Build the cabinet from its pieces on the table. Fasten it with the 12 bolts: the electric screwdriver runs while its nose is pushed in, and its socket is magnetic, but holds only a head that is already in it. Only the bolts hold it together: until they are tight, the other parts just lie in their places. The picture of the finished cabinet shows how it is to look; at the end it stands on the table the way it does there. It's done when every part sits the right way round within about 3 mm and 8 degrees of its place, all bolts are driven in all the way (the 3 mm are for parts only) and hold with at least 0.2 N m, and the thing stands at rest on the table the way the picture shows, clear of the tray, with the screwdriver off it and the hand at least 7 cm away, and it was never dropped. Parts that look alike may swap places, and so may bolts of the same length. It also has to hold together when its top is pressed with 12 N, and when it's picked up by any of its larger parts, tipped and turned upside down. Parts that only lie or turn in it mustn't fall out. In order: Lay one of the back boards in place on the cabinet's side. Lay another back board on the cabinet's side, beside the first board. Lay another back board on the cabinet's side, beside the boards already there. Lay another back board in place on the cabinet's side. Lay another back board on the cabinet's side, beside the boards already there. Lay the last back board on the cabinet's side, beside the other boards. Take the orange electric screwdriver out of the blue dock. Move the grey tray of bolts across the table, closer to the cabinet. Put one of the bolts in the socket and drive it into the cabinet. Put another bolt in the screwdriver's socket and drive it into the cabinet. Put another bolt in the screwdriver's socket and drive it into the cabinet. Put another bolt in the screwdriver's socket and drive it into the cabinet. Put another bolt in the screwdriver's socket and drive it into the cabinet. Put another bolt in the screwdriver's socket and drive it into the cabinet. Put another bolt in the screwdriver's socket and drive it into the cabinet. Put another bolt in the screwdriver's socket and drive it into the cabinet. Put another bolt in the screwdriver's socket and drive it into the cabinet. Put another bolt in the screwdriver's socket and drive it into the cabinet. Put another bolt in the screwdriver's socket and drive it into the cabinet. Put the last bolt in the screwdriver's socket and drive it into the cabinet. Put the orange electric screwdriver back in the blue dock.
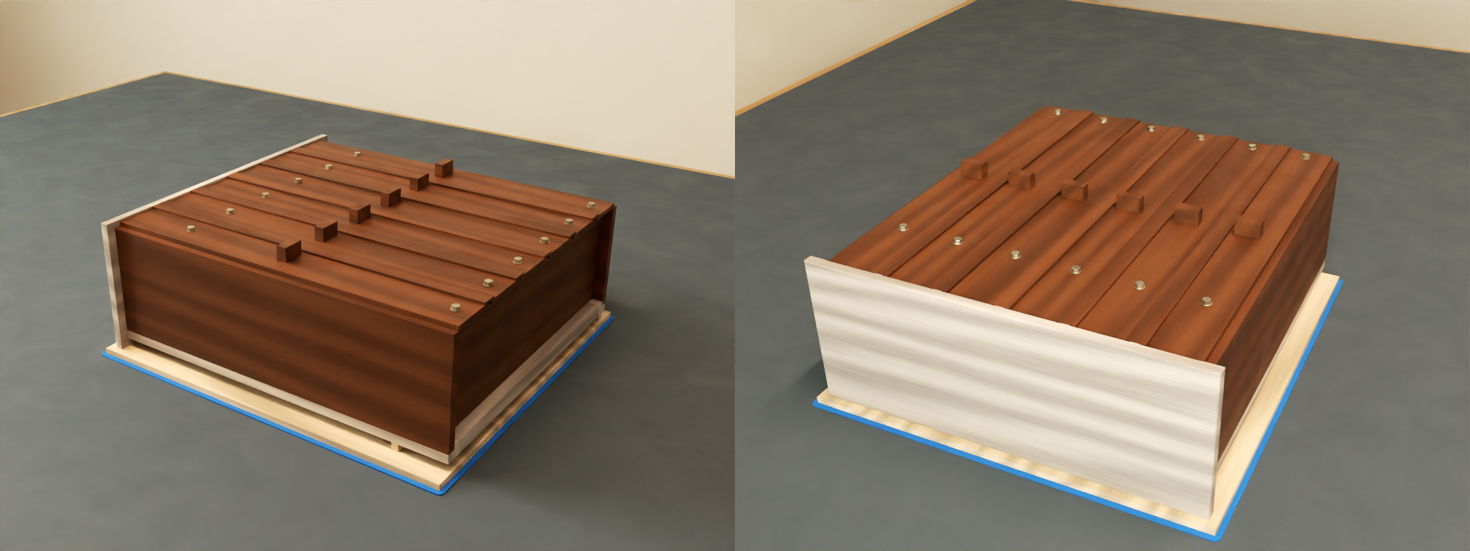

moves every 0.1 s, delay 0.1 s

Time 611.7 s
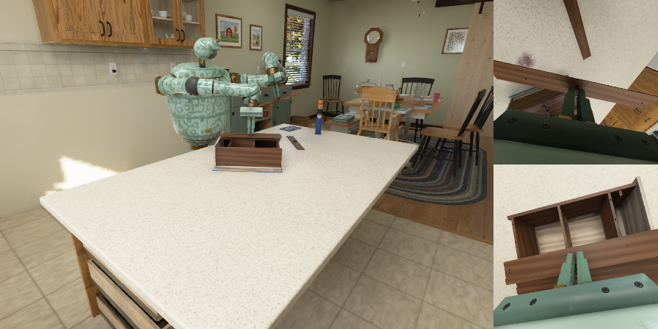C521 R505587581497591458400500507007e434531607 L545550654521593469580466451007e557529732

R499508496500500500500
R499507499
R499504500
R499502501
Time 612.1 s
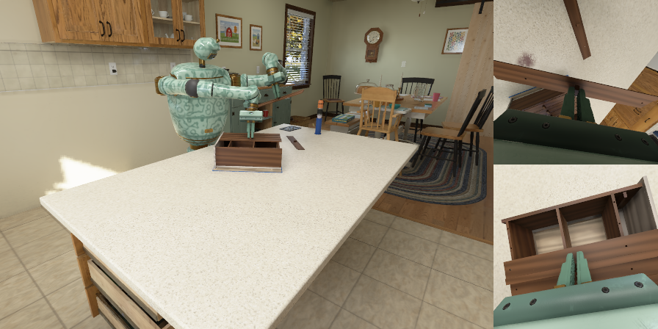C521 R504590580496591458400499508007e434533607 L545550654521593469580466451007e557529732

R499501501
hold
R498500500
hold
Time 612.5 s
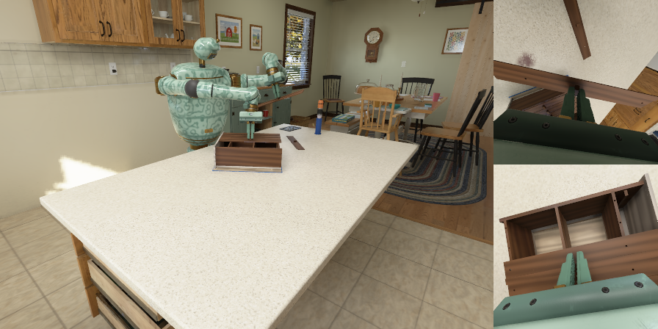C521 R504591580497591458400500507007e434533607 L545550654521593469580466451007e557529732

hold
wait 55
R499500499
hold
hold
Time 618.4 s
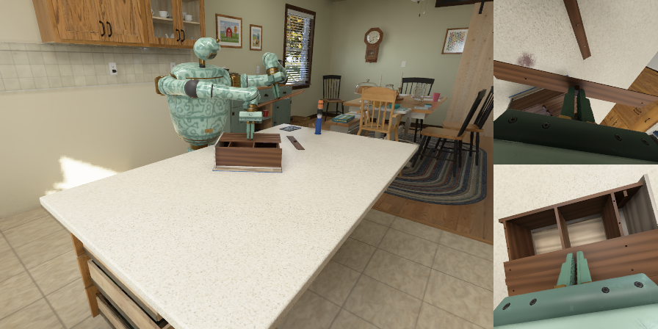C521 R504591579496591458400500507007e433533607 L545550654521593469580466451007e557529732

R500499500
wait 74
R499500500500500500515
R499500500500500500513
hold
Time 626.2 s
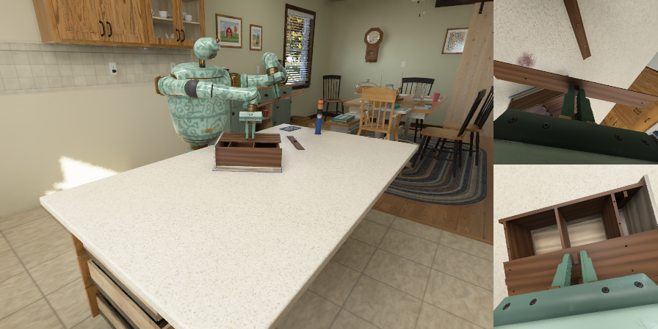C521 R504591579496591458400500507020e434534607 L545550654521593469580466451007e557529732

hold
L499500500
R500496501 L497501495500499501500
R499492500 L494503489500498502500
R498484500 L488507478499497503500
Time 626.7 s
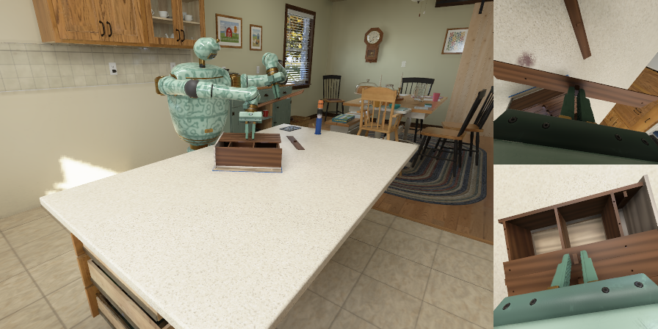C521 R504590579496591458400500507020e433533606 L544551652521593470581467452007e557529729

R495477500 L483511468498495505500
R487472499501500499500 L480513461498494506500
R477471498502500497500 L478514457498494506500
R465473497502499496500 L475516456497494507500
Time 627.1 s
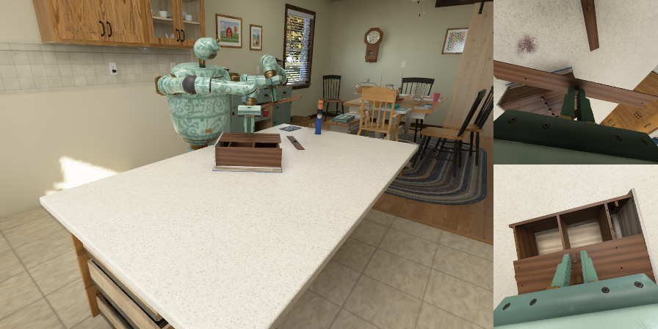C521 R500580579498591458400501507020e427525601 L537556638515594470587473459007e554531714

R457476497502499496500 L475517456497493507500
R453478498503499496500 L477517456497493507500
R453480498503499495500 L478516455496493506500
R452481498503500495500 L479516455496493506500
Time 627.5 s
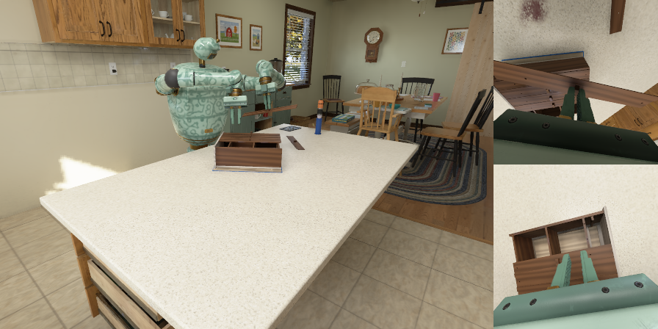C521 R482570578505592461400508505020e404520591 L527564619509595469593481468007e547536697

R452479498503500496500 L479515454496493507500
R452478499504499496500 L478514454496493507500
R452477499504499496500 L477514454495493506500
R453478498503499496500 L476515455495493506500
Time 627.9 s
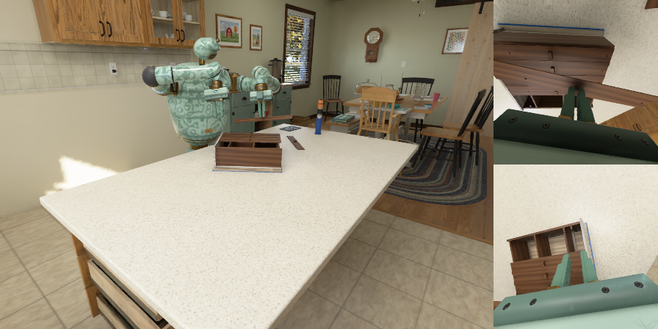C521 R462561577513593465401515505020e380518588 L517571599502594466597490479007e536540682

R454478497503499496500 L477516456495493506500
R458481498503499496500 L479517460495494505500
R463484499502500496500 L482517465495495504500
R473489500501500497500 L488516475496496503500
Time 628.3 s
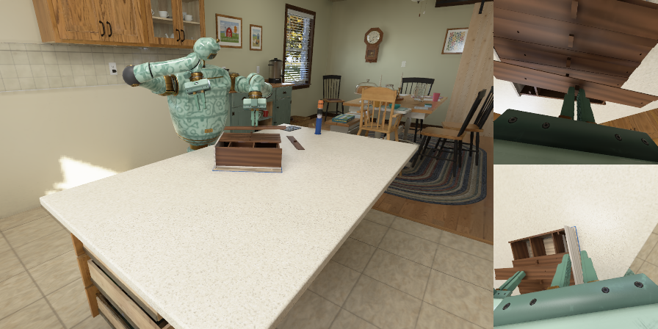C521 R443553576520593468402522504020e360518591 L507578581498592461599497489007e522544671

R483493500 L493515485
R492496500501500500500 L497511493498499501500
L499507499
hold
